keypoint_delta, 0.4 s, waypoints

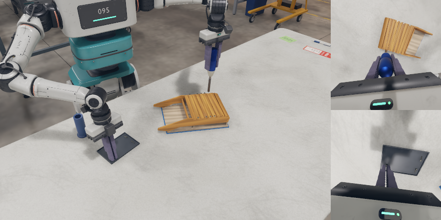R -207 792 686, 11 98 -14, 68 3 73, 5. L 201 593 1036, 0 100 -1, -84 0 -54, 37. Base. Camera 809, 0 63 77, 100 0 0

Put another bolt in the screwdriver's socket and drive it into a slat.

R497501498506502510500500503 L500498500508501505491501495 B500500500
